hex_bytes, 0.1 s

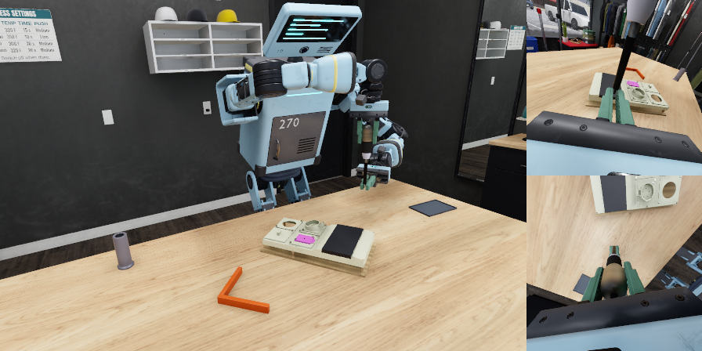R 324 218 988, 0 100 0, -93 0 36, 34. L 329 380 995, -53 16 -83, -84 0 54, 7. Base. Camera 1294, -2 31 95, 100 5 0

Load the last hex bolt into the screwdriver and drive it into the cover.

800800800800800800FFF7F57F67728017E4807EBF800800800
